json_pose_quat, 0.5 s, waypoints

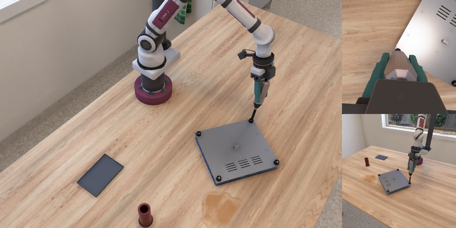R 444 98 186, 24 -4 -97, -17 -98 0, 33. Camera 638 -694 986, -39 50 -77, 78 62 1
{"arm": {"position": [0.444, 0.098, 0.186], "rotation": [0.010, 0.989, -0.086, 0.120], "gripper": 0.033}}

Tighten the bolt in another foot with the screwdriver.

{"arm": {"position": [0.441, 0.099, 0.186], "rotation": [0.010, 0.988, -0.086, 0.124], "gripper": 0.000}}
